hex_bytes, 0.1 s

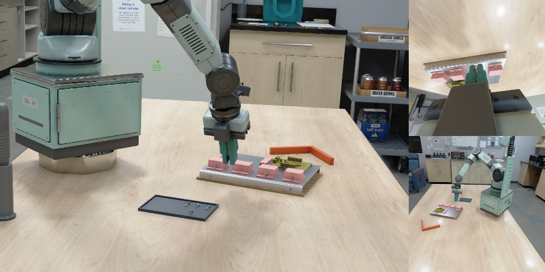R 78 426 1516, 14 92 37, -94 0 34, 6. Camera 502, 1 24 97, 100 -4 0

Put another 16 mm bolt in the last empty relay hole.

7D77E586781776A805FF9
